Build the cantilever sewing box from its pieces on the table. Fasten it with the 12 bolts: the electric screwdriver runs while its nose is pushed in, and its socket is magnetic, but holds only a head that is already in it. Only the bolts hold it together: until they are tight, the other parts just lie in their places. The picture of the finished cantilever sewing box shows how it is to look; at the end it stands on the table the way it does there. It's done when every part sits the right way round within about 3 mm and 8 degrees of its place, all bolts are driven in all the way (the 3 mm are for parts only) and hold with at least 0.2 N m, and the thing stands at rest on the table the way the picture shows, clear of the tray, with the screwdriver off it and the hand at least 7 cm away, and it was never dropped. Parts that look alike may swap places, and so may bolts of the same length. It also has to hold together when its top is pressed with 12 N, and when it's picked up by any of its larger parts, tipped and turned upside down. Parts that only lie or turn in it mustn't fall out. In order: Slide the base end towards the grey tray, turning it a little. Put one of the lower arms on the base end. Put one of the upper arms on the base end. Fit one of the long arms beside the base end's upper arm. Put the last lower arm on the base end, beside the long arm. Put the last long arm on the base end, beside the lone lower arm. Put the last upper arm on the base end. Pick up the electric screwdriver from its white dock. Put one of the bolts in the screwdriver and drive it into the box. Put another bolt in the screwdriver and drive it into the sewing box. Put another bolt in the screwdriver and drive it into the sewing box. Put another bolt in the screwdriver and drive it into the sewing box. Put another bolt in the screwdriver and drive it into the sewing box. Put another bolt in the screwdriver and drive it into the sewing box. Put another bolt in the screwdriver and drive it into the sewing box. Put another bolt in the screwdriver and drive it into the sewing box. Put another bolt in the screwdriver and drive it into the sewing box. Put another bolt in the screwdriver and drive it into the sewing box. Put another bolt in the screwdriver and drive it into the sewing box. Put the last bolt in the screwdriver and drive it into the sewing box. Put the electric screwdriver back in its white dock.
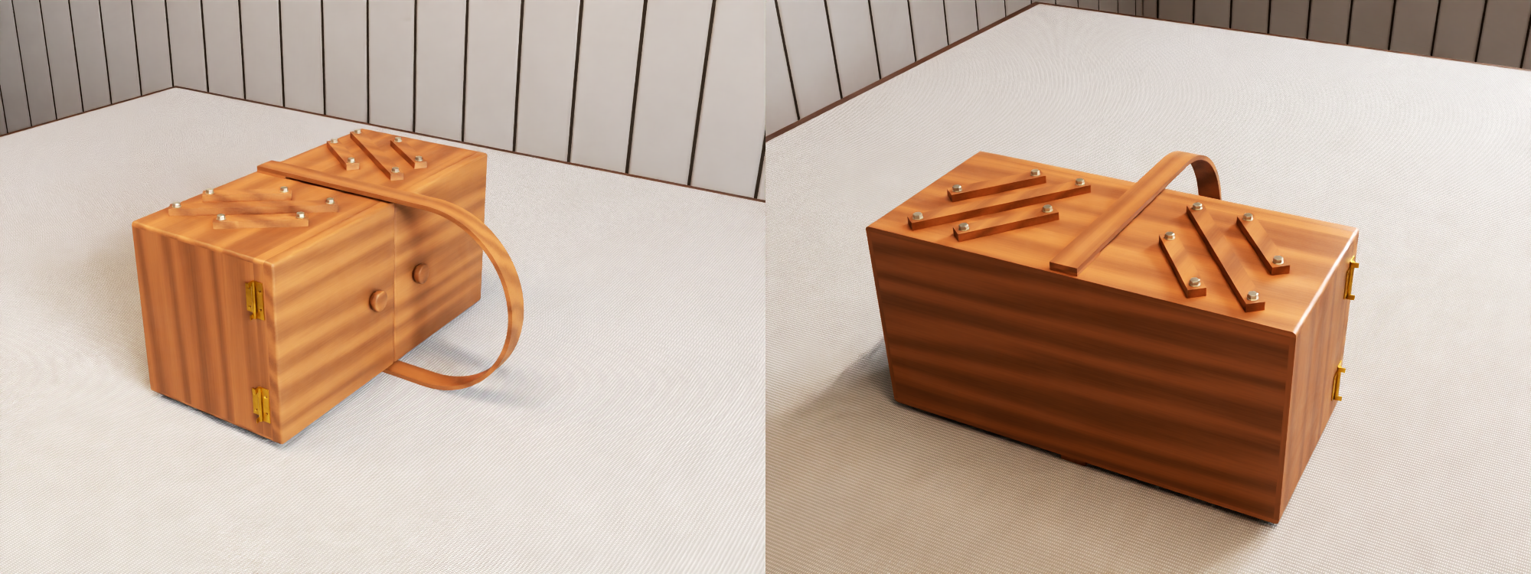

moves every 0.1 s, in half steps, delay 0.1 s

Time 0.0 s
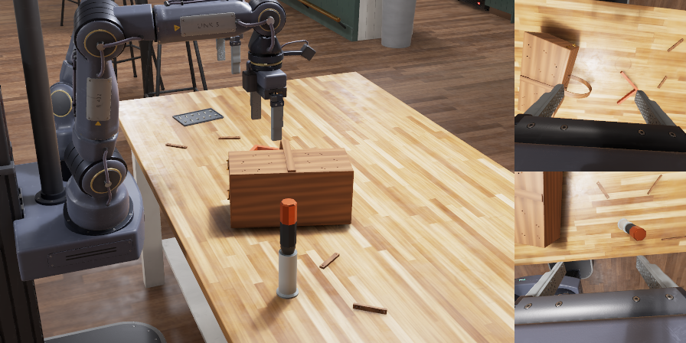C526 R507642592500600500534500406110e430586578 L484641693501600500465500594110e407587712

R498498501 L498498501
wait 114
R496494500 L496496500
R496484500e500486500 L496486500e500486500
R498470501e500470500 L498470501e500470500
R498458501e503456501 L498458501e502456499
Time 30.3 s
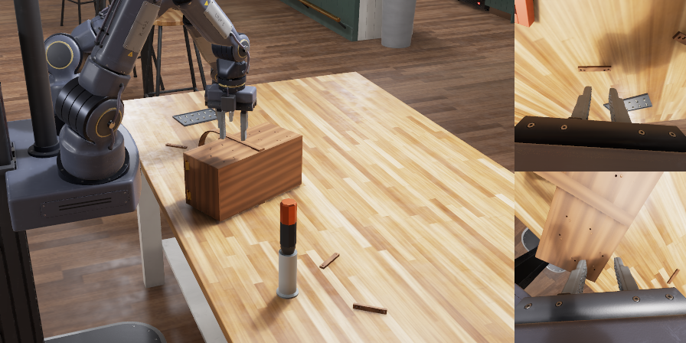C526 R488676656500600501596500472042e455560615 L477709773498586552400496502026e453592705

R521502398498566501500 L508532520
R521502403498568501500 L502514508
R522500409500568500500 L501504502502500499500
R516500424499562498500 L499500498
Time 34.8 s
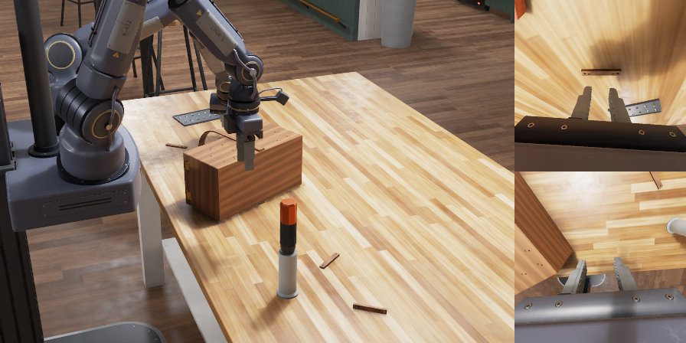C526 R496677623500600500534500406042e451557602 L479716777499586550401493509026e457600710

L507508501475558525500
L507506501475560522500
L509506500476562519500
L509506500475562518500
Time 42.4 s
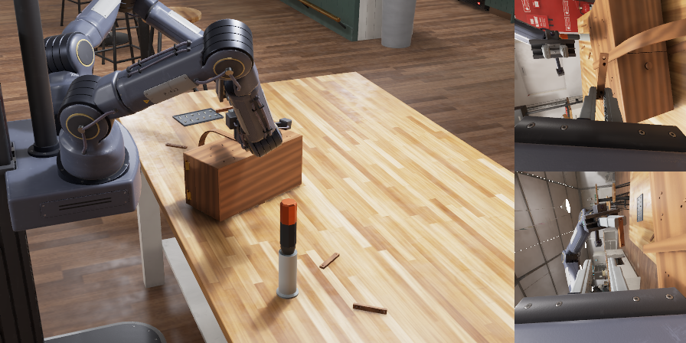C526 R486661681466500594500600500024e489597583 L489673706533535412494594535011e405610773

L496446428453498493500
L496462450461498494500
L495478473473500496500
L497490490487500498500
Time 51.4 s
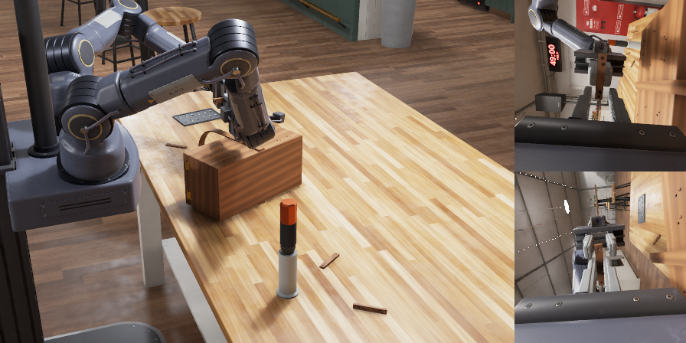C526 R482662691466501594500600499010e491599589 L488662692536501407499600500026e403629777

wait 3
L496498502
L492498511
L491506521503500501500
L493518529511500503500
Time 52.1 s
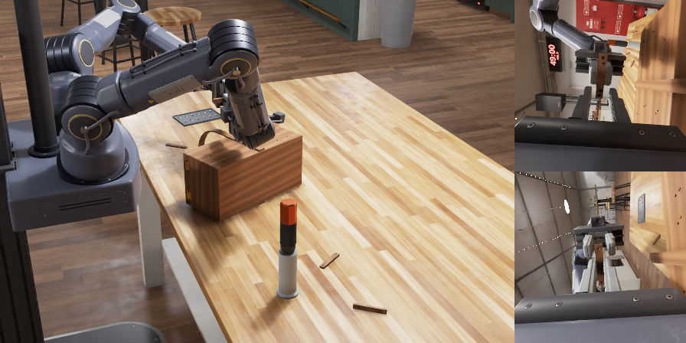C526 R482662691466501594500600499010e491599589 L487663694536501407499600501026e402629778

L500532522520500508500
L509546504528500510500
L514546493527500508500
L510534493522500507500
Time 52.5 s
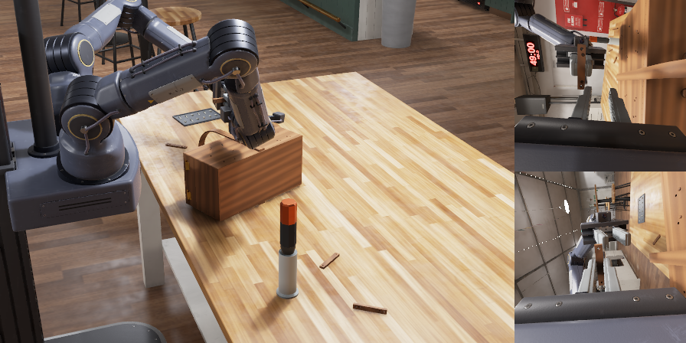C526 R482662691466501594500600499010e491599589 L488671698535518408494598516026e403622777

L504520495514500504500
hold
hold
hold
hold
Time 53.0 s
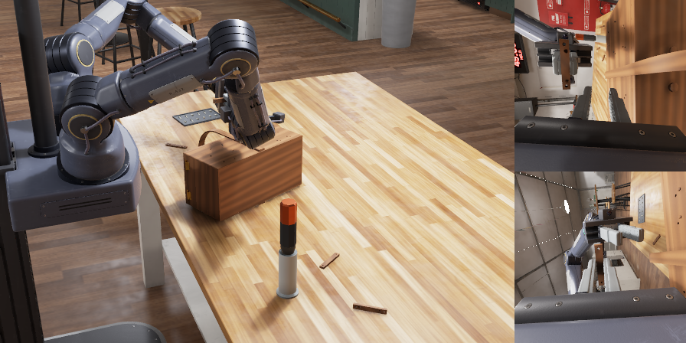C526 R482662691466501594500600499010e491599589 L489674697535526410491597524026e407619775

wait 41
R499500498496500500500 L496502502506498503500
R502506499481500499500 L493506508515494510500
R507514496462502497500 L483514520526486516500
R513522495444504498500 L465526541539478522500
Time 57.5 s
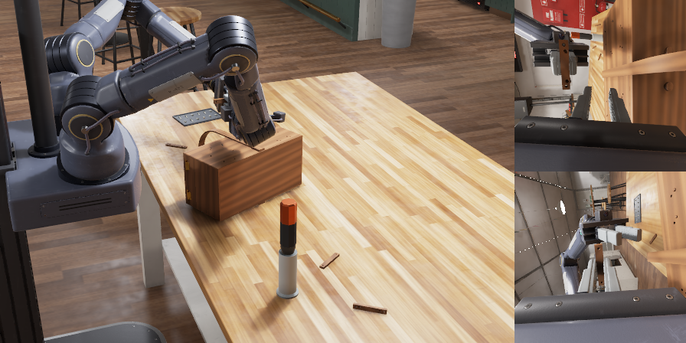C526 R483663691466507594501600493010e490596590 L489675698536532412487595529026e407615774

R520528492430506496500 L451538562546470528500
R528530490425508494500 L443546575552466529500
R535530489424512493500 L436552585553464528500
R535530486427514491500 L436550585552464525500
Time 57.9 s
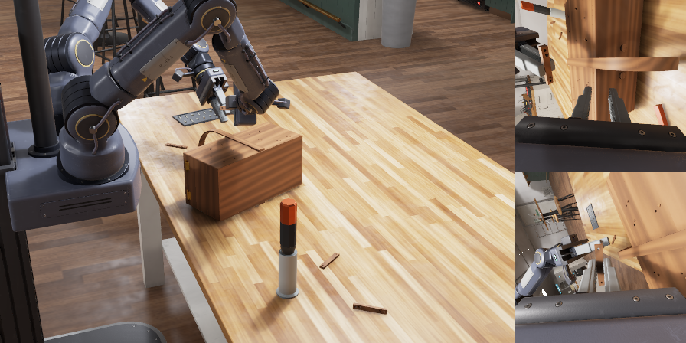C526 R487669690471552580502584446010e477577601 L479683711542565437461576552026e401591766

R536528483426516489500 L436550585551464523500
R535526481428518488500e425476628 L436548584550464521500
R535526481429520485500 L434548585549462520500
R533524481430522483500 L432548586550462517500
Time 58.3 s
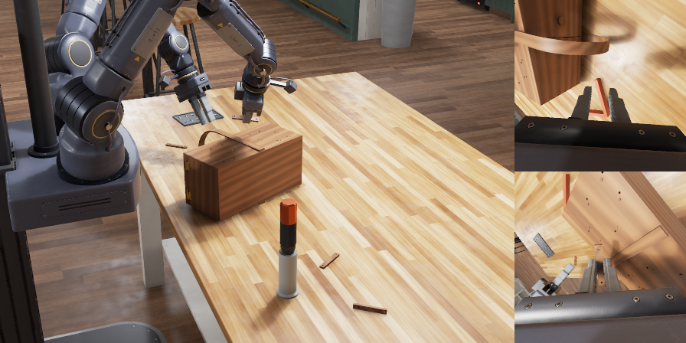C526 R496675687484588544498545411010e462568625 L465694730541589478434545560026e403575751

R528520481438520481500 L428548587551460516500
R524518485457512487500 L429546585553460515500
R517518489477506494500 L432544581554462512500
R507512492490502498500 L437542574550466510500
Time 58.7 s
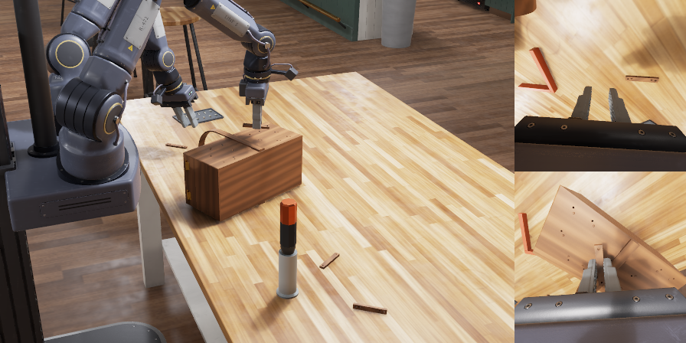C526 R502679684499600504488504401010e450573648 L450705749530593523414516548026e422573736

L445540558538474507500
L462536536520488503500
L478530518
L489516506
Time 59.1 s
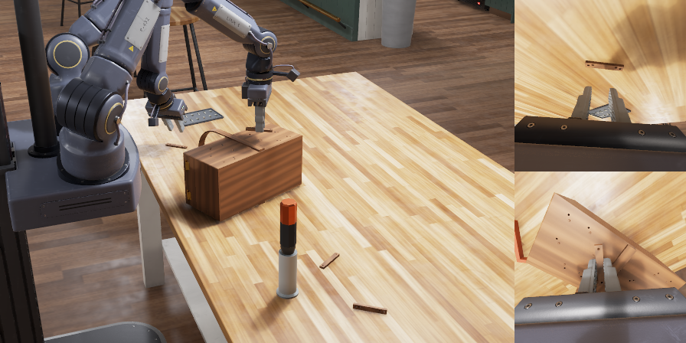C526 R504680683500600500487500401010e450575651 L439713762519583552406501533026e439587734

hold
hold
hold
hold
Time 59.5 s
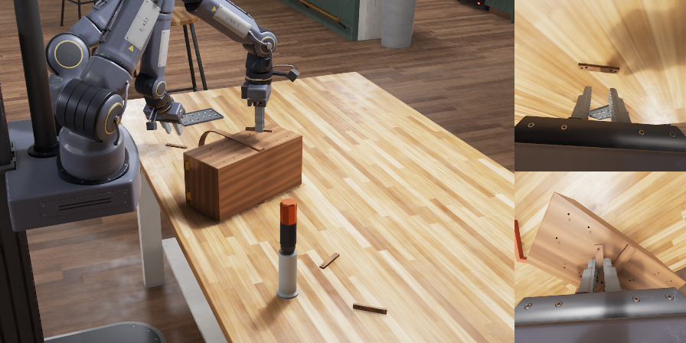C526 R504681683500600500487500401010e450575651 L438715763519583552406501533026e440589736

hold
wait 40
R504500500 L499498498499504503500
R518504504 L501500497498512510500
R527510508501500497500 L504502495496524518500
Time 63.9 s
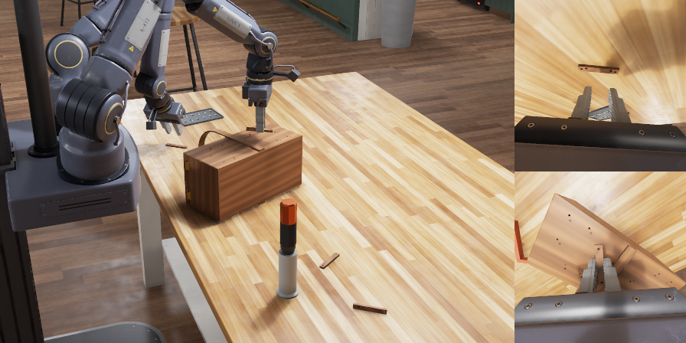C526 R505681684500600500487500401010e450575651 L438715763519584551407499536026e440589736

R530514509 L505504493492540527500
R522516507 L505504493490552532500
R511514503 L506504495488558533500
R502512499 L508504494487562532500
